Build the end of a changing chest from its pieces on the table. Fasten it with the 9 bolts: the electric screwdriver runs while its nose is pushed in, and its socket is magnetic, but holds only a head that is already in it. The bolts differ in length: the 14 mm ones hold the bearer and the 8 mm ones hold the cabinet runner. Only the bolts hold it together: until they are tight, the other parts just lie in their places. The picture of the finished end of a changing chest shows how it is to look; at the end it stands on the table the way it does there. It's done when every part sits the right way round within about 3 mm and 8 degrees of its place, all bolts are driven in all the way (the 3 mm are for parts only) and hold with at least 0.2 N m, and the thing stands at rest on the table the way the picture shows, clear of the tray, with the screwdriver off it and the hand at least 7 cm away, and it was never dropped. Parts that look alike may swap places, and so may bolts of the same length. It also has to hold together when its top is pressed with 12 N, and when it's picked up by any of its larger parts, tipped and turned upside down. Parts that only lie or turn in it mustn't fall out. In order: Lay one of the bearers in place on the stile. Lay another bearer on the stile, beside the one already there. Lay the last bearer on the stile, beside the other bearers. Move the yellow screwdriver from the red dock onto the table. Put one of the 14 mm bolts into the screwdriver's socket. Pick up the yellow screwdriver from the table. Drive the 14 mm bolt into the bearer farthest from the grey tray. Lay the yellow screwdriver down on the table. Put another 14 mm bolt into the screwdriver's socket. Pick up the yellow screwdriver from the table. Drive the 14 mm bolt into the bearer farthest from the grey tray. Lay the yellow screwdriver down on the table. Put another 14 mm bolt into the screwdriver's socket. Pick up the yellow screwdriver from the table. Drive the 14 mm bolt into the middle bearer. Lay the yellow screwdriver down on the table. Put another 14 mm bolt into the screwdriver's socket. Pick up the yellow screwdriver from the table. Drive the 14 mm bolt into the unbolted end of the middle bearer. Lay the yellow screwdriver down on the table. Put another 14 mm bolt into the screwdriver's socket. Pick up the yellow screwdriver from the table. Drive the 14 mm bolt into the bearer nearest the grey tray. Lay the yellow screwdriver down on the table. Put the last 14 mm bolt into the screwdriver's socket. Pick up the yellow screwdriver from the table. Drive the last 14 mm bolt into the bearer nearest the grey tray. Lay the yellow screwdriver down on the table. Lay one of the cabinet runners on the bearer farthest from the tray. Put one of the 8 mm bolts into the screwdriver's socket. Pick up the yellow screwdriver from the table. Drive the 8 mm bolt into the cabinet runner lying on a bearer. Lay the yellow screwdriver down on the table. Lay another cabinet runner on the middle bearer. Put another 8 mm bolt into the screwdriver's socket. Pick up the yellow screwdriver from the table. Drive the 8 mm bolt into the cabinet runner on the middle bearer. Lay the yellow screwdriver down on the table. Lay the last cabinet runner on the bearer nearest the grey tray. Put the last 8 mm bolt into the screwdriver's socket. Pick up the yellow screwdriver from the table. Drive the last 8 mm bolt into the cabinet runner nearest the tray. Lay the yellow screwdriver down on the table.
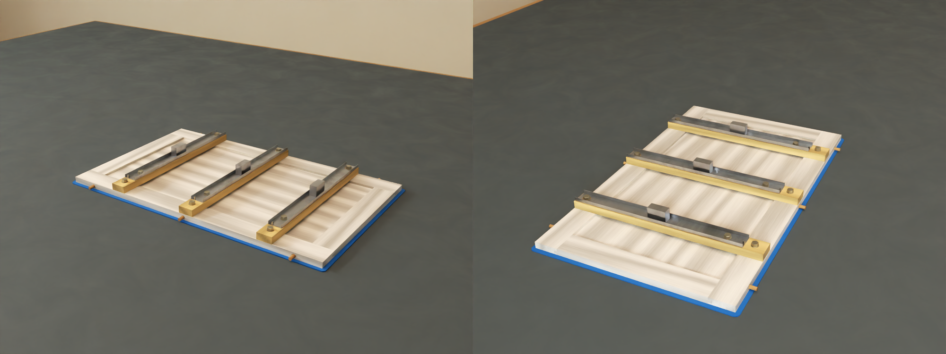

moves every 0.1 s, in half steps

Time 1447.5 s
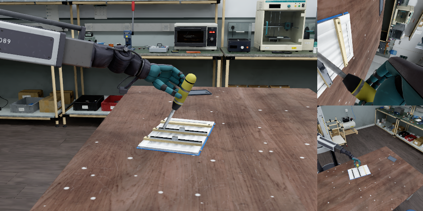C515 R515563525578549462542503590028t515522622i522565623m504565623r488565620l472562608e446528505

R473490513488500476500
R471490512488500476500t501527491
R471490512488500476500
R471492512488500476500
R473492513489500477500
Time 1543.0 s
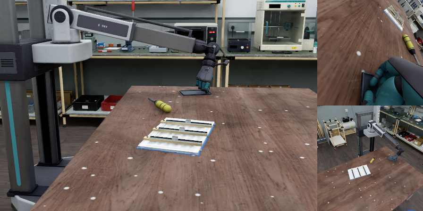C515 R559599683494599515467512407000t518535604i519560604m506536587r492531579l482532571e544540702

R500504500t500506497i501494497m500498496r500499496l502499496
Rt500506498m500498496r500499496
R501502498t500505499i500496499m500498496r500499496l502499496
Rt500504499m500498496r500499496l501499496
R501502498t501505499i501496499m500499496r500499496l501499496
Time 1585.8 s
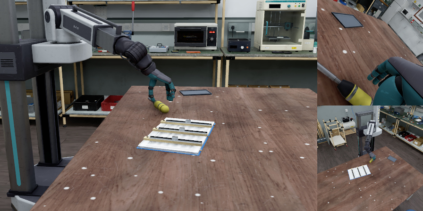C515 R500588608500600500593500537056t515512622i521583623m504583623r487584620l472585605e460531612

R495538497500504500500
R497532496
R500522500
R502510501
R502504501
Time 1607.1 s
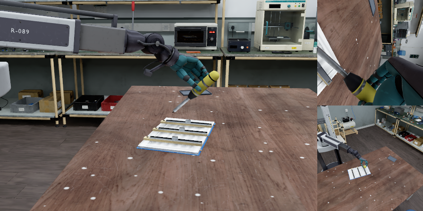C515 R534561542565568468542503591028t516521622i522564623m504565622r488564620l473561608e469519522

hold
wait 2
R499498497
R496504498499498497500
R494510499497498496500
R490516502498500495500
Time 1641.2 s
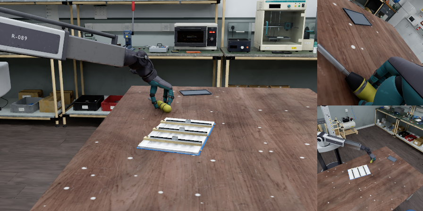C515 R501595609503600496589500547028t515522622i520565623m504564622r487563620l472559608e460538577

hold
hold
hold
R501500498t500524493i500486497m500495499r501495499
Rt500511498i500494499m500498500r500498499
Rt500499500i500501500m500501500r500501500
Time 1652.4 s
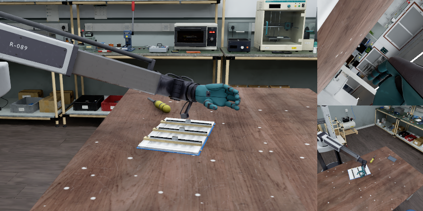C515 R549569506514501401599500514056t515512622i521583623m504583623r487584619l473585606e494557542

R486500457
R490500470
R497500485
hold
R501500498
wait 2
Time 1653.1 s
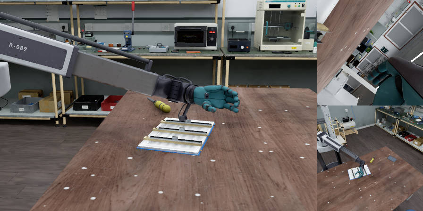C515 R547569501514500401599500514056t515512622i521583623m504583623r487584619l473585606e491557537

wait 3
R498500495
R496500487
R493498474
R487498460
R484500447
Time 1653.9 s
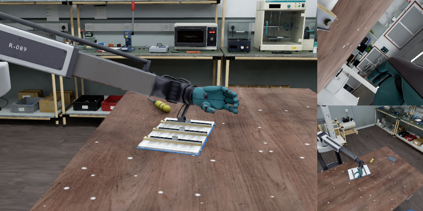C515 R545569496514501401599500514056t515512622i521583623m504583623r487584619l473585606e489556532

R483500442
R481498441498500499500
R482498443
R484500452
R490502466
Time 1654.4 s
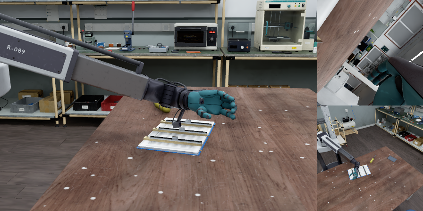C515 R540569482514500401599499514056t515512622i521583623m504583623r487584619l473585606e484556519

R495502479
hold
hold
hold
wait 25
R501498498
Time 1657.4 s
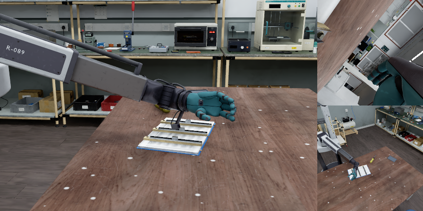C515 R540569480514500401599499514056t515512622i521583623m504583623r487584619l473585606e483557517

R501490498
R499478497
R499460497
R500450500502500501500
R497454505505496503500
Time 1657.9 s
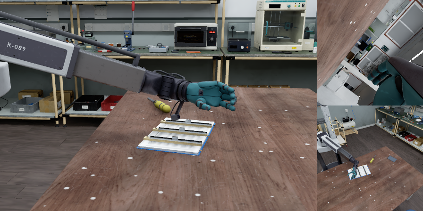C515 R539561480514501401599500514056t515512622i521583623m504583623r487584619l473585606e483550517

R495464511511492505500
R494478517518488509500
R494490521524486510500
R493496523525484513500
R493498523527484514500
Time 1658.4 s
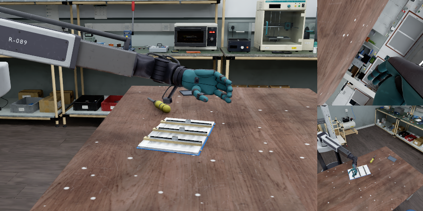C515 R538557485524518405597505525056t515512622i521583623m504583623r487584619l473585606e477537516

R493498523526484515500
R494498524526484515500
R494498524525482517500
R493498523523482516500
R494498521523484516500
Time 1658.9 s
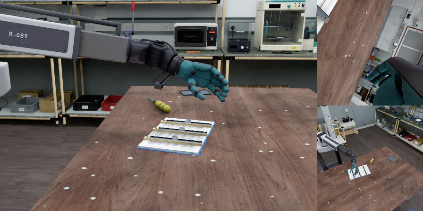C515 R536558493534545417589512543056t515512622i521583623m504583623r487584619l473585606e472525513

R494500521524484519500
R494500521524484519500
R493500523521484520500
R494498524521484520500
R495500522520484522500
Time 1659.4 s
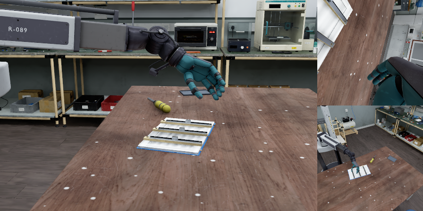C515 R534558500535564432581516557056t515512622i521583623m504583623r487584619l473585606e472516509

R494500520520484522500
R494500520519484523500
R495498522519484523500
R495500522519484523500
R495502522519484525500
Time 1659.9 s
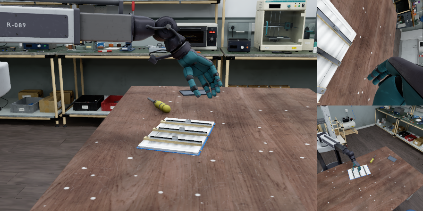C515 R532559508529582451565521573056t515512622i521583623m504583623r487584619l473585606e477509504

R496500521516482526500
R498500521516482526500
R498502521516484526500
R497504523513484527500
R495502522513484527500
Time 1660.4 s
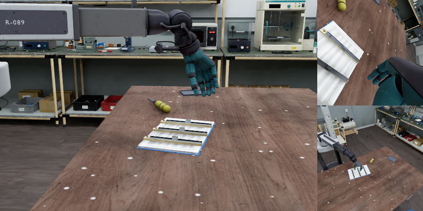C515 R531559515517592465549523584056t515512622i521583623m504583623r487584619l473585606e487505502

R495502522512484529500
R498502521512484529500
R498502521511486528500
R497502519507486526500
R497502514506490519500
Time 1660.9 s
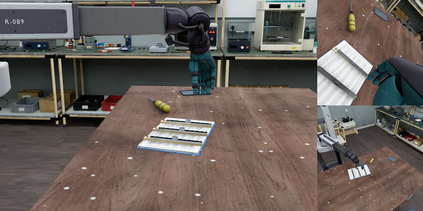C515 R529560522497597475529525592056t515512622i521583623m504583623r487584619l473585606e500504502

R498502508504494513500
hold
R501500498
hold
hold
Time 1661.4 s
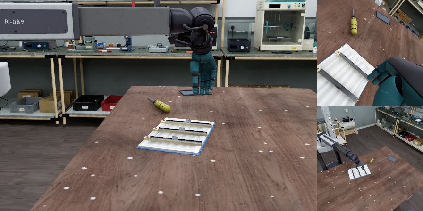C515 R528560523493597476527525593056t515512622i521583623m504583623r487584619l473585606e504504503

hold
hold
hold
hold
hold
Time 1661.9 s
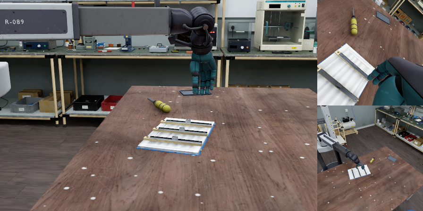C515 R528560523493597476527525593056t515512622i521583623m504583623r487584619l473585606e504504503

done
